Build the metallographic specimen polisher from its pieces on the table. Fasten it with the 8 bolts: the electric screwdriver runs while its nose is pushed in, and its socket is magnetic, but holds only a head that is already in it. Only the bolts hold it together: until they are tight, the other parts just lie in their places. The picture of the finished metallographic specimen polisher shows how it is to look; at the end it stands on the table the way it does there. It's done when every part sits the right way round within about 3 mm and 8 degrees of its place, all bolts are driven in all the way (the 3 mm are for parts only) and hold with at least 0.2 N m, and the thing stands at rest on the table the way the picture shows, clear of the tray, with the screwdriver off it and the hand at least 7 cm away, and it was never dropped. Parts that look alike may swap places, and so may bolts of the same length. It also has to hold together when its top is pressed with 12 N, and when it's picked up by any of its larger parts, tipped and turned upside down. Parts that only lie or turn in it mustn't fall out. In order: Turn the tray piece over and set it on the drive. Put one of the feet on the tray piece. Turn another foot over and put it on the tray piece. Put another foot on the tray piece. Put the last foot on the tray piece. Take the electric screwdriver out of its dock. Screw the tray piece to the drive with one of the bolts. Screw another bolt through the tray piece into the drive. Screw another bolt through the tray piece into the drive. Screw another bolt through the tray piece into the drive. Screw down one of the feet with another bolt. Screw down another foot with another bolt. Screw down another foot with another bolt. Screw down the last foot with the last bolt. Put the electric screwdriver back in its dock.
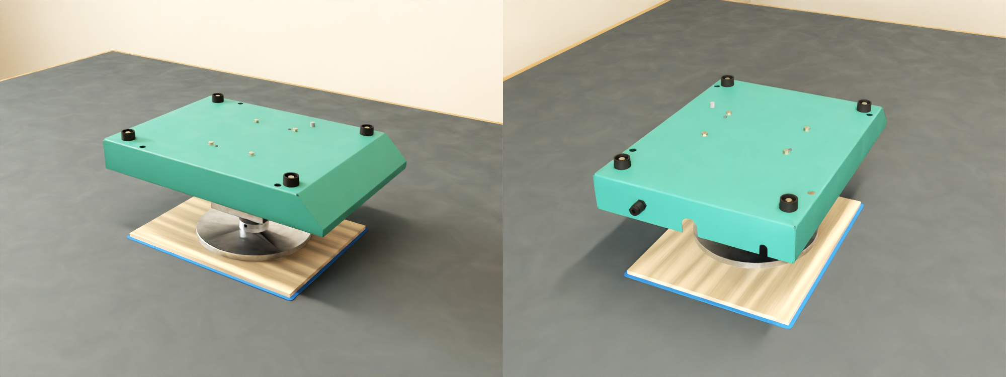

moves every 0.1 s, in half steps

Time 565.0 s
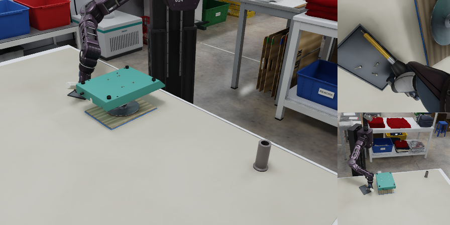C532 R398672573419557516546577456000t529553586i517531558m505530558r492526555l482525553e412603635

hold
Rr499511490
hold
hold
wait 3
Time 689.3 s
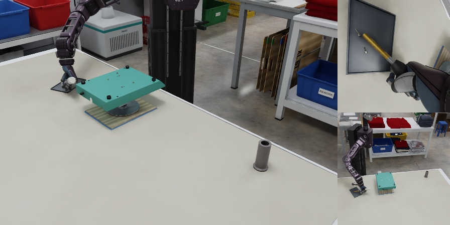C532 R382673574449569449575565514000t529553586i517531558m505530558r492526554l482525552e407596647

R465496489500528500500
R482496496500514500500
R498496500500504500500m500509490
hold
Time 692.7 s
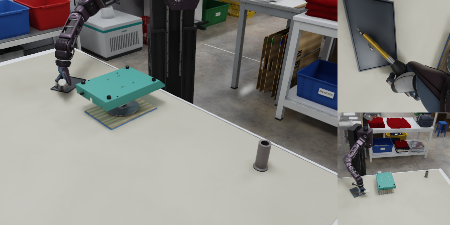C532 R375672574433561458568573498000t529553586i517531558m504530558r492526554l482525552e407596645

R494490501493516529500
R494490503493516529500
R494490503492516527500
R494492503494512523500
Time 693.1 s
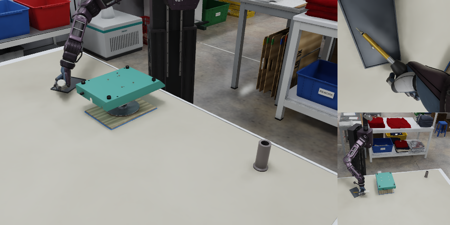C532 R373671574419546464553584488000t529553586i517531558m504530558r492526554l482525552e407598648

R498496502495510516500
R500500502497506510500
R502502500m500509490l500509486
hold
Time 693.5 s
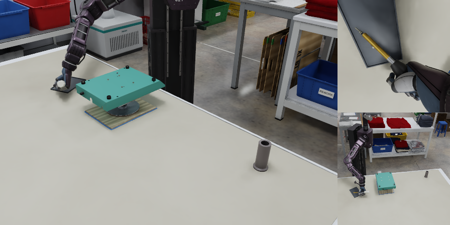C532 R372670574414538467544588484000t529553586i517531558m504529558r492526554l482525552e409601648

Rr499511489
hold
hold
Rm501510491
Rl501509487
Rr499511490
Ri500508491m500510491
hold
hold
Rl500508486
Ri501508491
hold
Rl500508487
Rm499510491
hold
hold
hold
hold
hold
hold
Rm500510491
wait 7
Rl499508487
Rr498511491
hold
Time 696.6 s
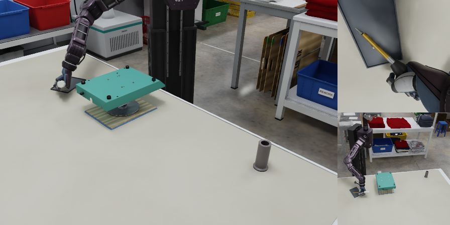C532 R372671575414538467545588484000t529553586i516531558m504530558r492526554l481525552e409601648

Ri502508491
Rm501510491l500508487
hold
R500496502i501508491
R498496504
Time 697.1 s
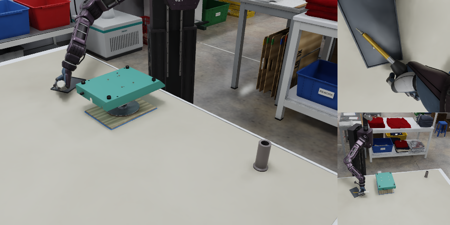C532 R372670575414538467545588484000t529553586i517531558m505530558r492527555l481525552e409601648

R497496508m500510491l501508486
R497498514r499510490
R499500516498500498500
R500500518
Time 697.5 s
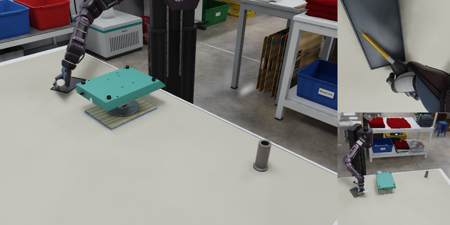C532 R371670577414538467545588484000t529553586i517531558m505530558r492526554l482525552e409600650

R502498518m499510491
R504498518
R506500518
R507498515
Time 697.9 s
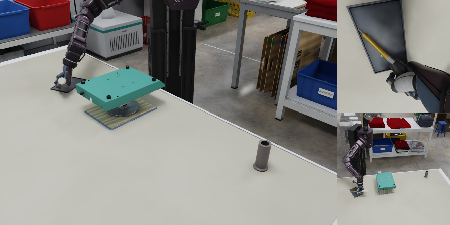C532 R372670581414538467545588484000t529553586i517531558m504530558r492526554l482525552e408600654

R509498515
R507498515e497496512
Ri500508491
hold
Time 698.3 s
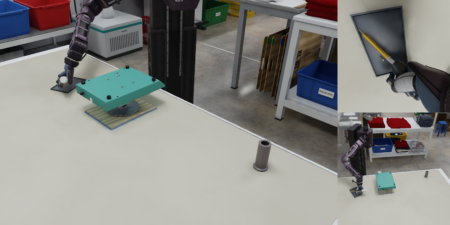C532 R373670584414538467545588484000t529553586i516531558m504530558r492526554l482525552e408599657

hold
Rr500510489
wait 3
Ri501508491
Rr499511490
Rm501510491
hold
hold
R502498502
R503498508498502500500r498510490
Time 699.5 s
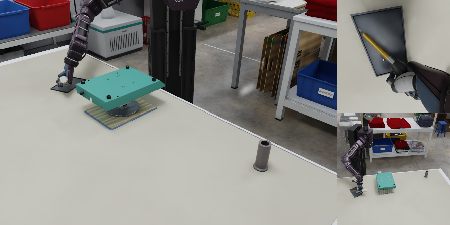C532 R372670584414538467545588484000t529553586i516531558m505530558r493526554l482525552e408599657

R501500514500506500500
R502498518500506500500m499510491
R501498516500506500500
R501498516500506500500
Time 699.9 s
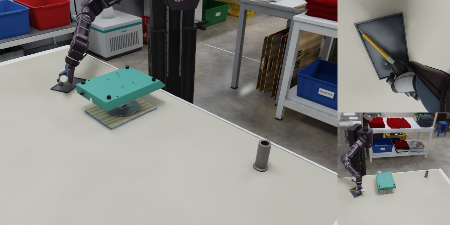C532 R372670587412538470544588482000t529553586i516531558m504530558r492526554l482525552e408600659

R503498514500506500500
Ri502507490
hold
R502498500
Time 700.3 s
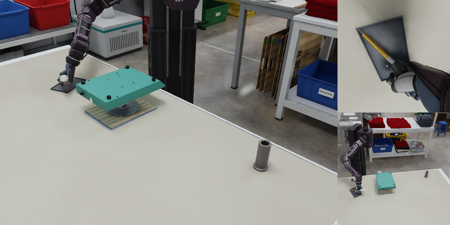C532 R372670589412538473543588481000t530553586i517531558m504530558r492526554l482525552e409600660

R502498500498500498500
hold
Rr499511490l500508487
Ri501508491
hold
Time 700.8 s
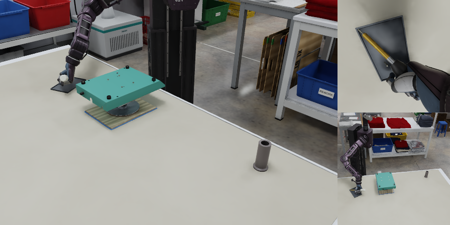C532 R372670589412538473544588481000t530553586i517531558m504530558r492526554l482525552e409600660

hold
Ri500508491
hold
hold
Rm501509490
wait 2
R504498502500498500500
R506498503498496500500
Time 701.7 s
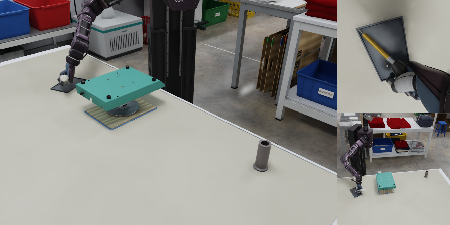C532 R372670589412538472544588481000t529553586i516531558m505530558r492526554l482525552e409600660

R506498503498496500500m500510491
R506500503500496500500
Ri501508490
R504500504
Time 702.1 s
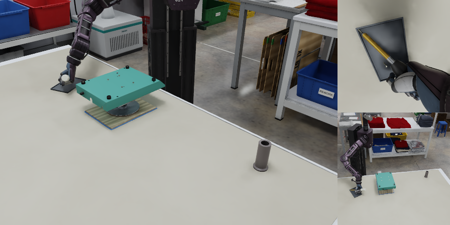C532 R373670589412538470544588482000t529553586i516531558m505530558r492526554l482525552e409600661

Rm499510491
hold
hold
hold
